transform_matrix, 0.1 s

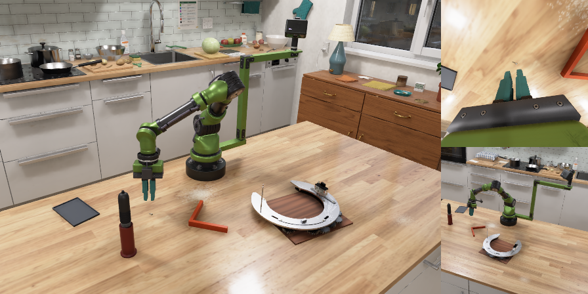R 141 -336 75, 11 -8 -99, 56 83 -1, 12. Camera 1101 -796 747, -71 56 -42, 61 79 3
matrix: -0.819 0.565 0.106 0.141 0.558 0.825 -0.084 -0.336 -0.134 -0.010 -0.991 0.075; gripper: 0.012

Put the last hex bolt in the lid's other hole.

matrix: -0.662 0.736 0.138 0.142 0.718 0.677 -0.161 -0.334 -0.212 -0.008 -0.977 0.076
